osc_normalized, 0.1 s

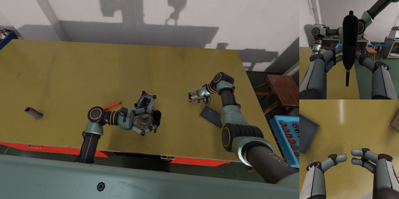R 599 -226 77, 4 38 -93, -9 92 37, 8, tips 0 -13 129, 12 12 130, -12 12 130. L 342 8 288, 0 -100 0, -100 0 0, 26, tips 0 21 144, 12 -22 146, -12 -22 146. Base. Camera 123 6 799, 54 5 -84, 10 -100 0

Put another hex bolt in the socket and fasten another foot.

[-0.018, -0.120, -0.044, -0.111, -0.028, 0.163, 0.88, 0.000, 0.000, 0.000, 0.000, 0.000, 0.000, 0.000, 0.000, 0.000, 0.000, 0.000, 0.000, 0.000, 0.000, 0.000, 0.82, 0.000, 0.000, 0.000, 0.000, 0.000, 0.000, 0.000, 0.000, 0.000, 0.000, 0.000, 0.000]
